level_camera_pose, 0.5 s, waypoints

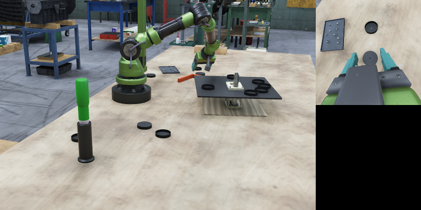R 234 464 1932, -15 71 69, 98 0 22, 68. Camera 504, 0 33 94, 100 -1 0
R558616733485571569598500522068

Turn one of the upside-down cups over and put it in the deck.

R559621733
